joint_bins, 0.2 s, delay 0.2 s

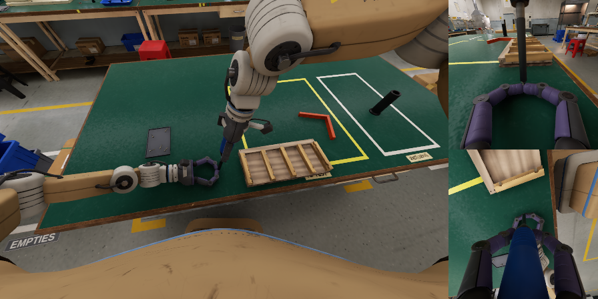R joints 112 2 -99 99 -67 18 21, 338 -3 138, -2 19 -98, -98 17 6, 24, tips 0 -20 146, 0 21 146. L joints 43 41 -92 97 2 19 131, 334 18 9, 16 -97 -19, -99 -17 0, 0, tips 0 7 129, 0 -6 130. Torso joints 419. Base. Head 0 57. Camera 99 1 514, 54 0 -84, 0 -100 0

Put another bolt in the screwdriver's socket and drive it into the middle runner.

127 127 127 128 129 126 129 19 128 128 128 128 128 128 128 128 128 128 128 128 128 0 128 128 128 128 128 128 128 128 128 128 128 128
